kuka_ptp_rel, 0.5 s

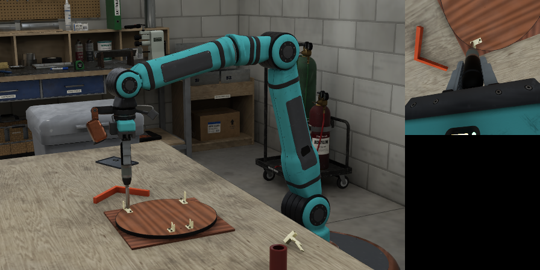R joints -6 9 92 0 79 16, 741 76 176, 2 0 -100, 17 98 0, 31. Camera 1220 1724 644, -39 -89 -23, -91 41 -2

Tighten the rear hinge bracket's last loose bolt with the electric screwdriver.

PTP_REL {A1 0.03, A2 0.04, A3 0.04, A4 0.00, A5 -0.08, A6 -0.03}
GRIP(0.0)
